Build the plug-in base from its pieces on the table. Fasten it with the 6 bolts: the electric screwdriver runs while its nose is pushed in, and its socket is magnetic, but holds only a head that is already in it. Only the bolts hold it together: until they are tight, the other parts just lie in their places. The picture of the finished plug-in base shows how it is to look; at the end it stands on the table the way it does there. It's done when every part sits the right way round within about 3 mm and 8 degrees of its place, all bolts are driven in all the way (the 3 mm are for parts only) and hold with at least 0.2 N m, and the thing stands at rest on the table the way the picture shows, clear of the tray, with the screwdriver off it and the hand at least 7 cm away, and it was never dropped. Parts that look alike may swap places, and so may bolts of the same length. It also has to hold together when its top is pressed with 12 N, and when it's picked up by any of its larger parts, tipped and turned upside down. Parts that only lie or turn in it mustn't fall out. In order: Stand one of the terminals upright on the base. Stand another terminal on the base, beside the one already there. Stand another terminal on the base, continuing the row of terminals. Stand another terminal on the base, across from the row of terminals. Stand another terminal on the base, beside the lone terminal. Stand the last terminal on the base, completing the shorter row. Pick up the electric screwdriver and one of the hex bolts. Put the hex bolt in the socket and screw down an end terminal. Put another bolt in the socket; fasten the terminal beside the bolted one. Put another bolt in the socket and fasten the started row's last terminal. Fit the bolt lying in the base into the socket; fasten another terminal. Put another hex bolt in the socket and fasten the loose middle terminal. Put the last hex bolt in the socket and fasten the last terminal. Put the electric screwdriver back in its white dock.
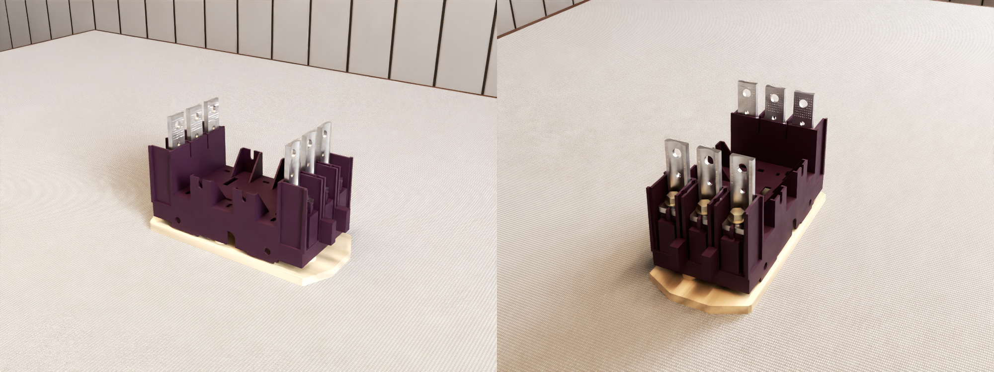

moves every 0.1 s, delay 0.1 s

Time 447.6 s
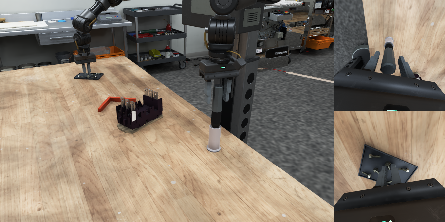C526 R382631636500600500414500450009e423522662 L537590452501600500404501472052e591492451

L501508500
L501504500
hold
hold
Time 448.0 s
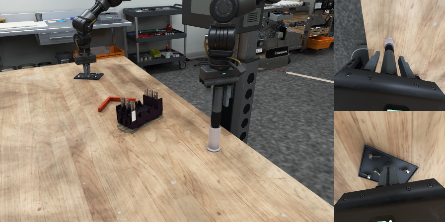C526 R382631636500600500414500450005e423522662 L537592452500600500404500472052e591494451

L500499500500500500460
L500499500500500500460
L500500501500500500460
L500500501500500500462
hold
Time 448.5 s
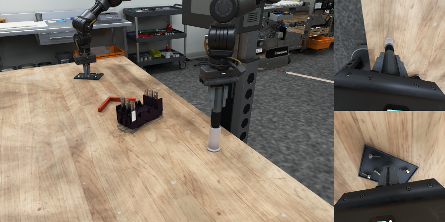C526 R382631636500600500414500450005e423522662 L537592452501600500404501472029e591494451

hold
hold
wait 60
R500498501 L499498500
R500496501 L500495500
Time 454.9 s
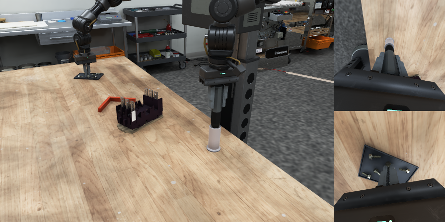C526 R382630636500600500414500450005e423521663 L537592452501600500404501472029e590494451

R501492499 L500489500
R504488495498501501500 L501482500
R509485489496502501500 L501474501
R516484482493503500500 L500468501
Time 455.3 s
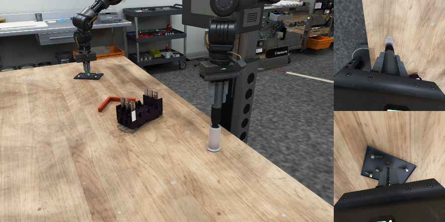C526 R384626634499600497413498451005e423518666 L537585452500600500404500472029e593490451

R523485475490504500500 L500464501
R527486469488506500500 L499463500
R531488464486506500500 L500465500
R533491462485506500500 L501470501
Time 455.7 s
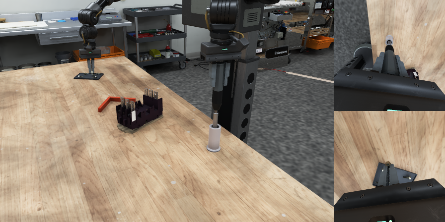C526 R395620621498598481409490459005e426516676 L537570452500600500404500472029e595483453

R533492460484507500500 L499475503e501484506
R533490460484507499500e506504514 L495480506e496480508
R534489460484506498500 L489484511
R534488461484506498500 L484490518e484487506
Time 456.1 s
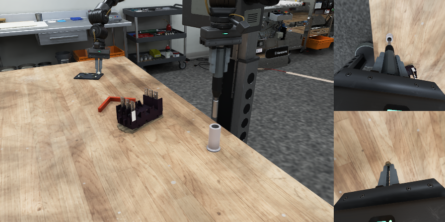C526 R409616604496592460406483471005e428518682 L535562454500600500404500471029e594476456

R535490460484506498500 L478494525
R535490458483505498500 L473493531
R535491457483505498500 L469492535
R534490459484505497500e499514492 L467492536e464489511
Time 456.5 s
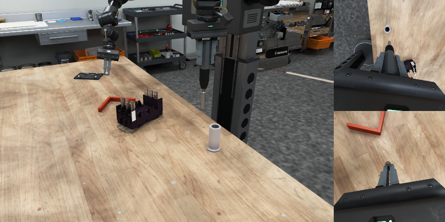C526 R423611587494580441403480483005e429523682 L524559467501600500404500472029e582472458

R535489460484505497500 L466492537
R533489462484505497500 L467493537
R533489462484505497500 L468494537
R534489461484504496500e500527482 L468493537e464492519
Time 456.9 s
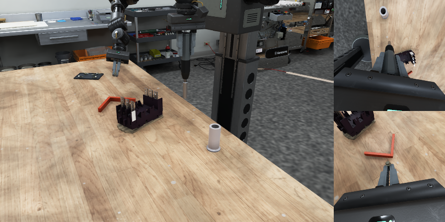C526 R437607570492565425402482495005e428531677 L510557482501600500404501472029e566469464

R536489461484504496500 L469493538
R535490461484504496500 L469492538
R535490461483504496500e508540473 L469492537
R535490462483503496500 L468493535
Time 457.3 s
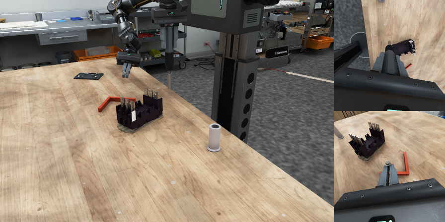C526 R452602553491547412401489504005e430546667 L496554498501600500404501472029e550466474

R534490463484502496500 L467494535
R531490463485502496500 L466495536e466497532
R527491464487502496500 L466495536
R521494466490502497500 L468495534
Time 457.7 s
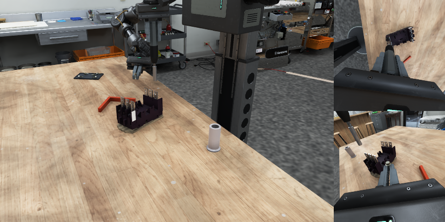C526 R465598537491528404400496509005e437562654 L482552513501600500404501472029e536465487

R516496469493501498500e512519470 L472496532
R509499475495500499500 L477496526
R504501482 L482496519
R501501489 L488496513
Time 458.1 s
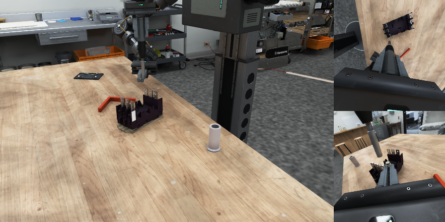C526 R469597526491520403400499510005e441568644 L471551524501600500404501472029e526466499

R500500493 L493497508
hold
hold
L501499500
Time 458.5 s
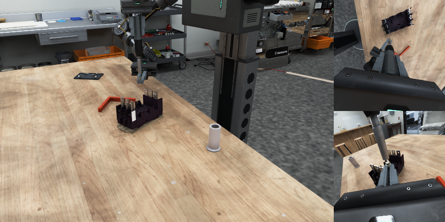C526 R469597525491520403400499510005e441568643 L470550526500600500404500472029e525466501

hold
hold
hold
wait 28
L500501498
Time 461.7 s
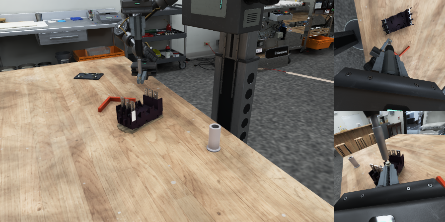C526 R469597525491520403400499509005e441568643 L470550527500600500404500472029e525466501

L500503495
L500504496
L500504498
L501505500
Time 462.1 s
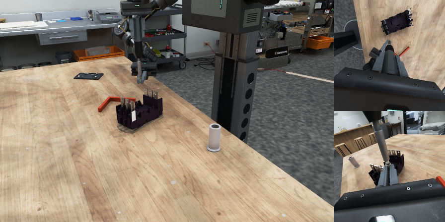C526 R469597525491520403400499509005e441568643 L469552525500600500404500472029e524468500

L501506501
L501507501
L501507500
L501505500
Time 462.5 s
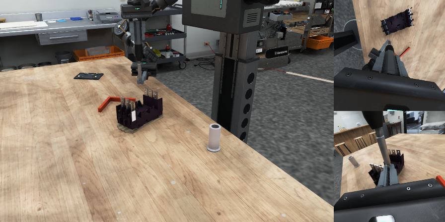C526 R469598525491521403400499509005e441568643 L470555525500600500404500472029e524469499

hold
hold
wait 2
L500501500
hold
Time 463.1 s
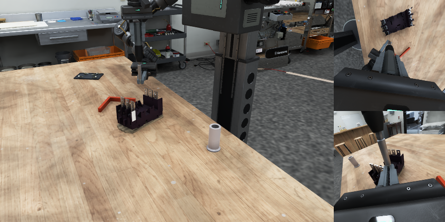C526 R469598525491521403400499509005e441568643 L470556525500600500404500472029e524470499

hold
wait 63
R500499500499500500517
hold
hold
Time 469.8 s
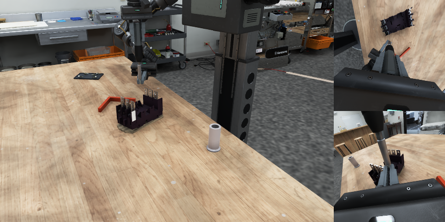C526 R469597525491520402400500510013e441568643 L470556525500600500404500472029e524470499

R501500501
hold
hold
R501500503
R501499507
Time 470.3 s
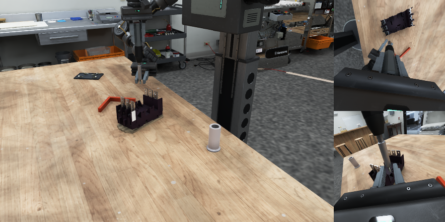C526 R469597525491520402400499509022e441568643 L470556525500600500404500472029e524470499

R502497512
R502497516 L499498499
R502496517501501499478 L497498494
R502495516503501496500 L495497487
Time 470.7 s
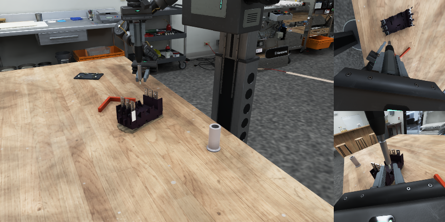C526 R470596530490520403400500510022e440568648 L469556525500600500404500472029e524470499

R502494508506501492500 L491496479
R499495498509503488500 L486496471
R499495487511504485500e483477478 L482496464e497500506
R499494480514506482500 L480494460
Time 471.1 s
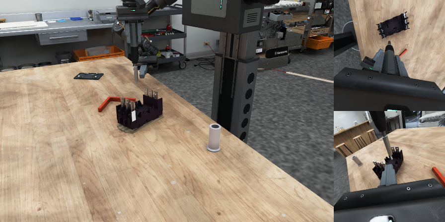C526 R470594532491531405402512514000e436562646 L464555515501600500404501472029e523471500

R499493478515507481500 L480493460499500501500
R498494479515509481500 L483495463
R498496479516510481500 L485497466
R498500478517512481500 L487499472
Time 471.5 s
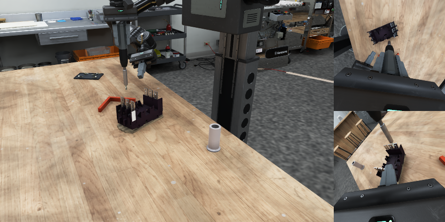C526 R470592523492552415410534529000e428544628 L456553498500600500404500472029e519474504

R497506477519514481500 L490501478
R497512477519515481500 L494506486
R498516477519516482500e517479446 L498511493
R499519478520518484500 L500516499
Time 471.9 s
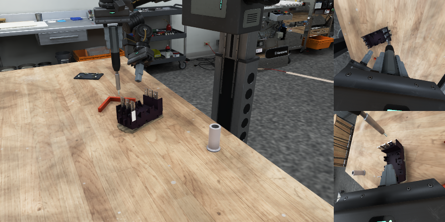C526 R468595513494573432430546555000e432532605 L452555490500600500404500472029e516480507

R499520478519518485500 L501517501
R499521480516516488500 L502517502
R499523482514514491500 L503516503
R499522485510511494500 L502513502
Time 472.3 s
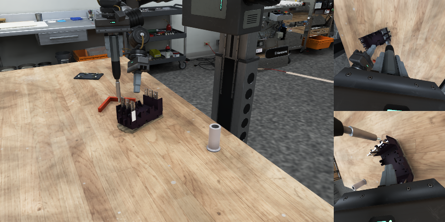C526 R467604503497589454456540580000e443531587 L453563490500600499404500472029e516483504

R499521488507508496500 L501510502
R499521491 L501506502
R499520493501501500500 L501503502
R499517496
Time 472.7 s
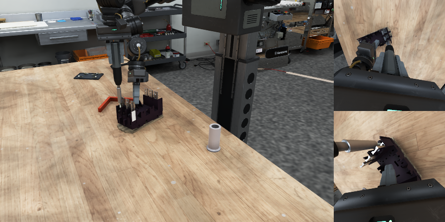C526 R467613498498593463466534588000e450535580 L453567491500600499404500472029e516485503

R499513497
R499509498 L500498500
R500505498
R500502499
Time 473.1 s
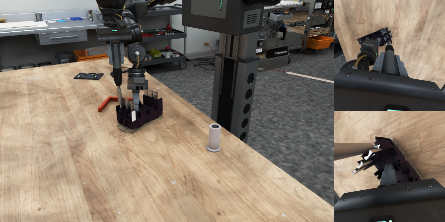C526 R466619497497593463466534588000e452537579 L453568491500600500404500472029e516485503

hold
hold
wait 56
L501499501
L502500502
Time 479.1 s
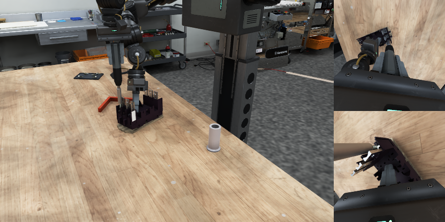C526 R466619497497593463466534588000e452538579 L453568491500600500404500472029e516485503

L503501502
L502501502
L501501501
L500502501
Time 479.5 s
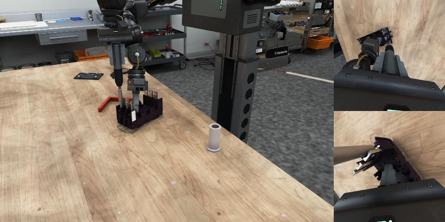C526 R466619497497593463466534588000e452538579 L454569492500600500404500472029e516485502

L500502500
L500502500
L501503500
L501504501
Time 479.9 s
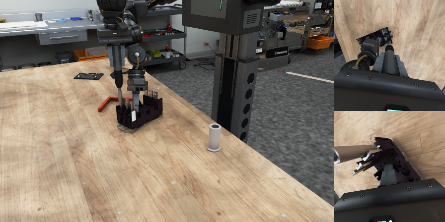C526 R466619497497593463466534588000e452538579 L454570492500600500404500472029e516487502

L501504501
L500504501
L500504501
L500504501
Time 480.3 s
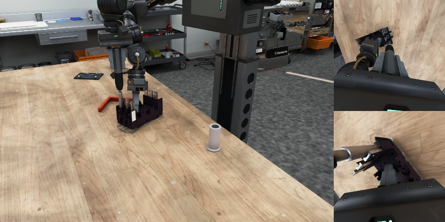C526 R466619497497593463466534588000e452538579 L454573492500600499404500472029e516488501

L500503500
L500499500
hold
hold
